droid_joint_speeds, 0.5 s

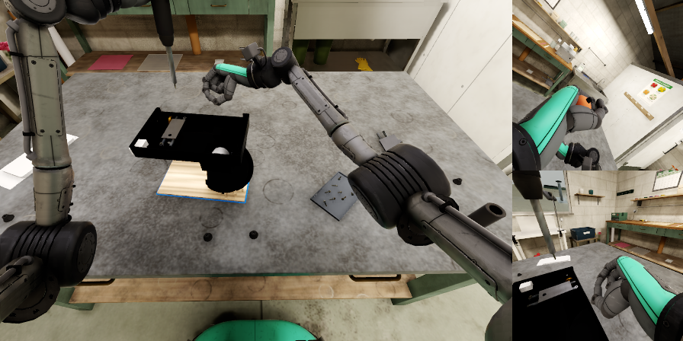R joints 68 -1 -34 45 82 -57 -15, 648 119 212, -22 66 -72, 78 56 28, 0, tips 17 41 106, 19 51 108, 7 44 64, -10 42 58, -22 41 52. L joints 48 16 -5 109 58 -56 66, 590 80 489, 20 -98 -4, -97 -20 -16, 0, tips 37 -65 102, 20 -36 71, 5 -35 70, -9 -31 65, -22 -31 60. Torso joints 244. Base. Camera 137 -1 531, 64 -1 -77, -1 -100 0

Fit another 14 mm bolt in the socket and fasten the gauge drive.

[0.00, 0.00, 0.00, 0.00, 0.00, 0.00, 0.00, 0.99, 0.000, 0.000, 0.000, 0.000, 0.000, 0.000, 0.000, 0.000, 0.000, 0.000, 0.000, 0.000, 0.000, 0.000, 0.000, -0.18, -0.09, 0.09, -0.21, -0.15, 0.32, -0.02, 1.00, 0.000, 0.000, 0.000, 0.000, 0.000, 0.000, 0.000, 0.000, 0.000, 0.000, 0.000, 0.000, 0.000, 0.000, 0.000, 0.000, 0.000, 0.000, 0.000]
